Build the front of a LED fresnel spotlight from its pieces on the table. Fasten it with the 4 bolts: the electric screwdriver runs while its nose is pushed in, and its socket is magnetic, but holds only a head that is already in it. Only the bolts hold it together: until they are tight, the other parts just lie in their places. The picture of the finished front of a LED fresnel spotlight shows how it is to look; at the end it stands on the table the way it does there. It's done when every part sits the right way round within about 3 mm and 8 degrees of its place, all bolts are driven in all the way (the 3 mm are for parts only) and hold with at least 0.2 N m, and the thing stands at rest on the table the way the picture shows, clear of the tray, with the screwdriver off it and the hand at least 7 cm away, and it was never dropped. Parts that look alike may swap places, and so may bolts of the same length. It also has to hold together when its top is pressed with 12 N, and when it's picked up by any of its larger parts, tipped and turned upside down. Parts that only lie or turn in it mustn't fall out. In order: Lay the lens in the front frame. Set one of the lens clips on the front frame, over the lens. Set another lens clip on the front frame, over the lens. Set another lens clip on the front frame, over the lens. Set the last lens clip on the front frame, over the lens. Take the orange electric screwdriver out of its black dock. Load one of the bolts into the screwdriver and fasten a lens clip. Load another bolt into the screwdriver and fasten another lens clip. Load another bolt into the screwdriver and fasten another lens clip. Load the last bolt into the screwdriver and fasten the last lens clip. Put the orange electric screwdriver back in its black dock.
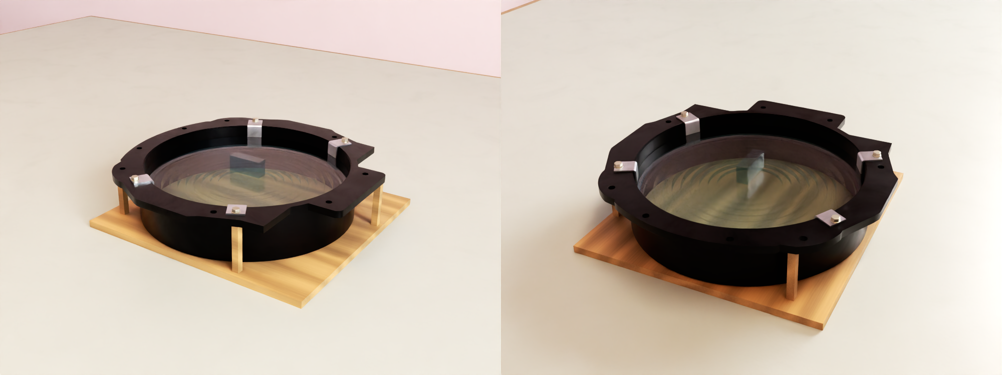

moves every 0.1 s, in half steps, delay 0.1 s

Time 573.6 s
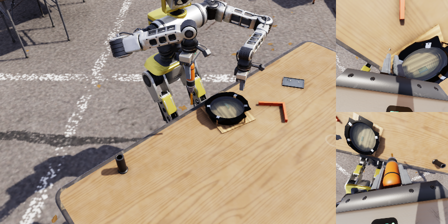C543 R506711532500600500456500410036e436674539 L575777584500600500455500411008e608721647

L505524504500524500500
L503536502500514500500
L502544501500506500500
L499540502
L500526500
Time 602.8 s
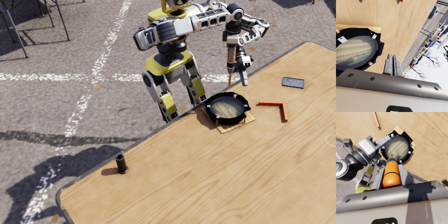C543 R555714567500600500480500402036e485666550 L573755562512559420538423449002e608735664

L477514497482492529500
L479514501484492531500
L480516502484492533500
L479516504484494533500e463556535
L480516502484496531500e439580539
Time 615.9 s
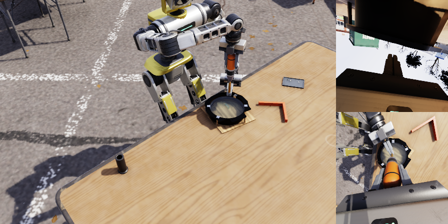C543 R555726567500600501594500467036e487679544 L555771566479510403598501479001e574769691

R498500499500554500500
R500500500500550500500
hold
hold
R499498502500500500500 L499498502
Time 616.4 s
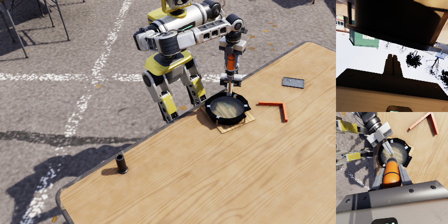C543 R555726567500600501586500448036e486678544 L555771566479510403598501479001e575769691

hold
hold
hold
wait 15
L500500500500500500514
hold
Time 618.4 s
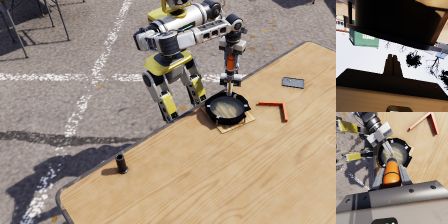C543 R555726567500600501586500448036e486678544 L555771566479510403598501479001e574769691

hold
hold
R500496500
R500490500
R500482500
R500474500
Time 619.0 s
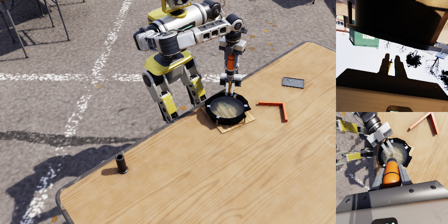C543 R555725567500600501586501448036e486678544 L555771566479510403598501479015e574769691

R500472500
R500476500
R500484500
hold
R500496500
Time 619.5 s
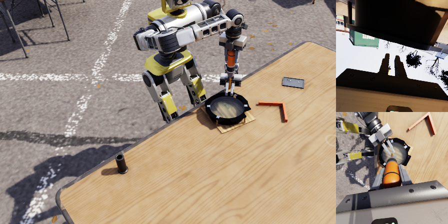C543 R555720567500600501586500448036e486675545 L555771566479510403598501479015e574769691

hold
hold
hold
hold
hold
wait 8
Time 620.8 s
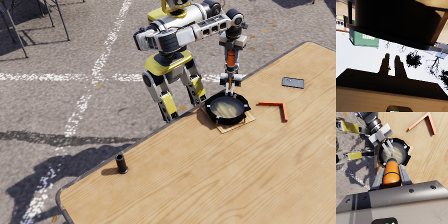C543 R555720567500600501586500448036e487675545 L555771566479510403598501479015e574769691

hold
hold
hold
hold
hold
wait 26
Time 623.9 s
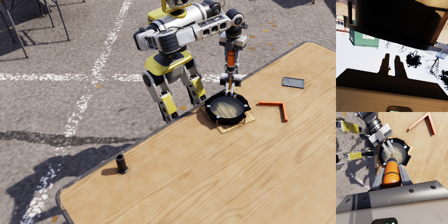C543 R555720567500600501586500448036e487675545 L555771566479510403598501479015e574769691

hold
hold
hold
hold
hold
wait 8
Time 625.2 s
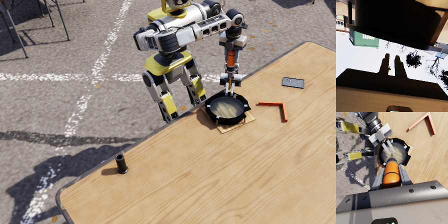C543 R555720567500600501586500448036e487675545 L555771566479510403598501479015e574769691

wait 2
R497494500
R493492499
R478492496
R462496490
R444504487
R431514484e437502474
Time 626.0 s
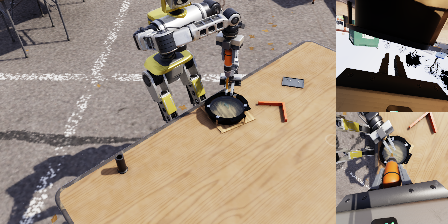C543 R550719566500600501586500448036e482675543 L555771566479510403598501479015e574769691

R427522483499502502500
R427528483
R435534485 L500500500
R447536489
R467530494
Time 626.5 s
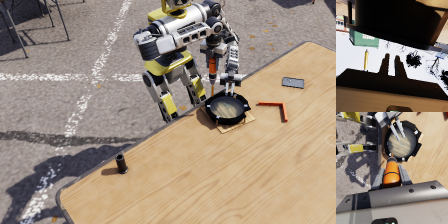C543 R532726561500600500585500448036e464678536 L555771566479510403598501479015e574769691

R482520496
R494510498
hold
hold
hold
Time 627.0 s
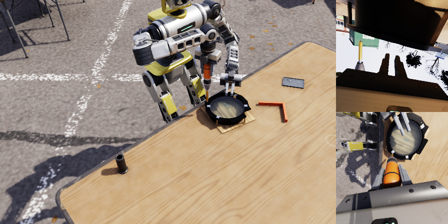C543 R527732560500600500585500448036e460681534 L555771566479510403598501479015e574769691

hold
hold
hold
hold
hold
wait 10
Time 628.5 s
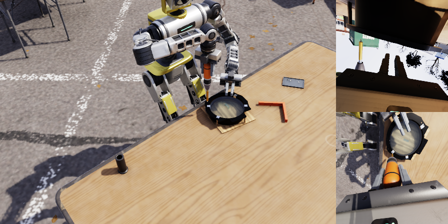C543 R527732560500600500585500448036e460681534 L555771566479510403598501479015e574769691

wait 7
R499498502
R502506501
R503516500
R501520498
R500520500
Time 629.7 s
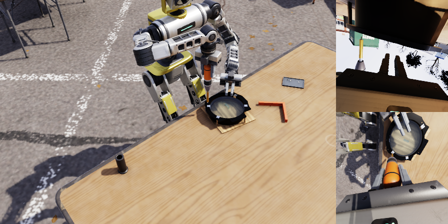C543 R527734560500600500585500448036e460682534 L555771566479510403598501479015e574769691

R500516500
R500512500
R500506500
R499504502
R499504502
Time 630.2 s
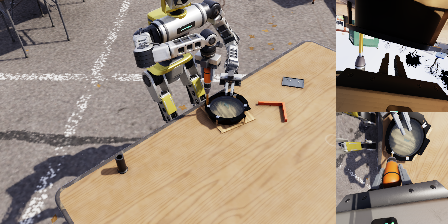C543 R527738560500600500585500448036e460684533 L555771566479510403598501479015e574769691

R500504500
hold
R502498501
R499498502
R499500502
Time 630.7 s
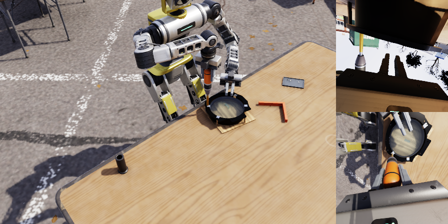C543 R527739561500600500585500448036e460685533 L555771566479510403598501479015e574769691

hold
R499498502
hold
hold
hold
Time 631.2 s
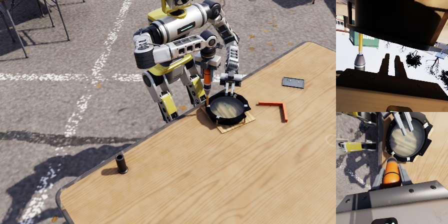C543 R527740561500600500585500448036e460685533 L555771566479510403598501479015e574769691

hold
hold
hold
hold
hold
hold
hold
hold
hold
hold
hold
hold
hold
hold
hold
hold
hold
hold
R500500500
R500502500
hold
hold
hold
hold
hold
hold
hold
hold
hold
hold
hold
hold
hold
R500500500
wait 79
R500502500
R500504500
R500508500
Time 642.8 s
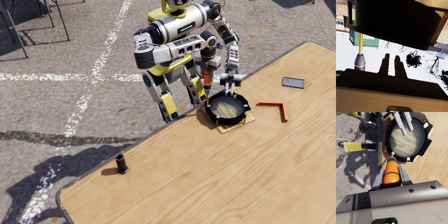C543 R527740561500600500585500448036e460685533 L555771566479510403598501479015e574769691

R500508500
R500508500
hold
R500508500
R500508500
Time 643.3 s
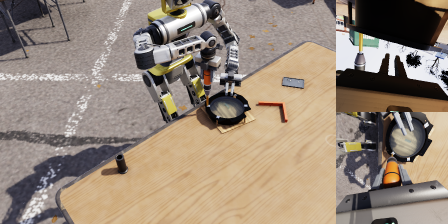C543 R527741561500600500585500448036e460686533 L555771566479510403598501479015e574769691

hold
R500508500
hold
R500510500
hold
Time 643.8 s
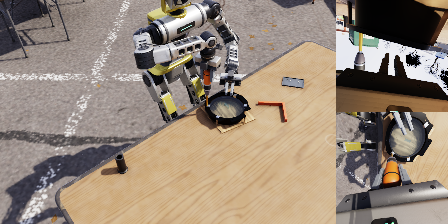C543 R527741561500600500585500448036e460686533 L555771566479510403598501479015e574769691

hold
hold
R500510500
hold
hold
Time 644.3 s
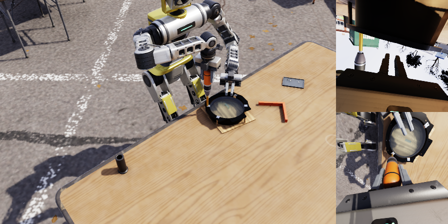C543 R527742561500600500585500448036e461686533 L555771566479510403598501479015e574769691

R500510500
hold
hold
R498510499
hold
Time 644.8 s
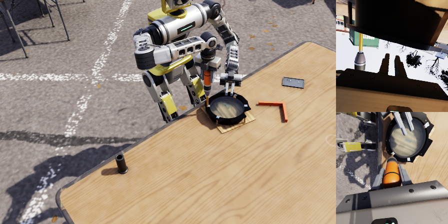C543 R527742561500600500585500448036e461686533 L555771566479510403598501479015e574769691

R500512500
hold
R500510500
hold
hold
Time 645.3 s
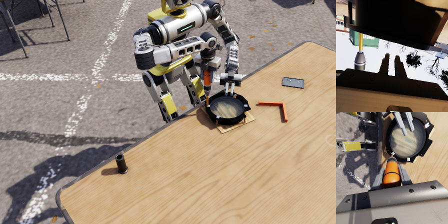C543 R527742561500600500586500448036e461686533 L555771566479510403598501479015e574769691

R500512500
hold
hold
hold
hold
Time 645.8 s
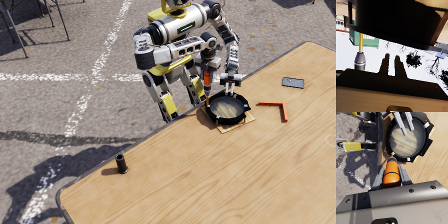C543 R527742561500600500585500448036e461686533 L555771566479510403598501479015e574769691

Re512604481
hold
hold
R498506499
R500498500
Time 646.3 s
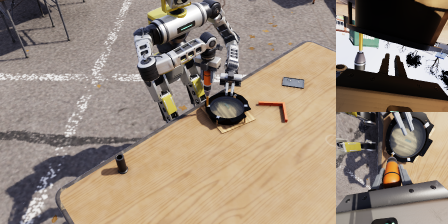C543 R527742561500600500585500448036e463698531 L555771566479510403598501479015e575768691

R500488500
R500480500
R500468500
R500456500
R500460500
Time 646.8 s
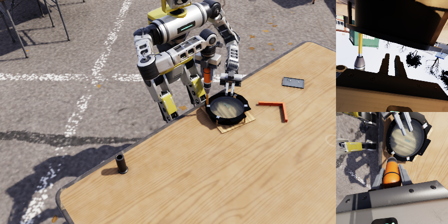C543 R527737561500600500585500448036e463697531 L555771566479510403598501479015e575768691

R500470500e496474505
R499480502
hold
hold
hold
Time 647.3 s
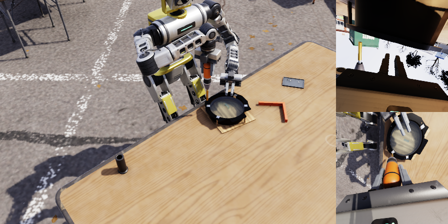C543 R527731561500600500585500448036e463692532 L555771566479510403598501479015e574770691

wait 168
L500500500500500500494
L505500504502500497500
L512498507505500494500
L524496511508502486500
L538494517513504477500
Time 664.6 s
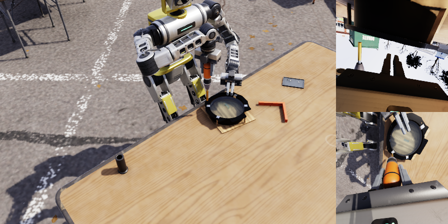C543 R527732561500600500585500448036e463692532 L555771567479512403598500479008e575769692

L548494522515504471500
L552494525516506469500e561444512
R500496500 L553496523518508471500
L553498523518508471500
L554500525518510471500
